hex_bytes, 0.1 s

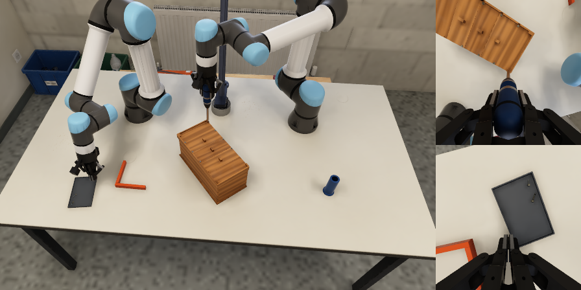R -521 1128 738, -7 98 -20, -95 0 31, 2. L -39 874 973, -1 100 -1, -89 0 45, 34. Camera 1197, 0 78 63, 100 0 0

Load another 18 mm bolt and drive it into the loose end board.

7A27577A480E795850FF1800800800800800800B7E
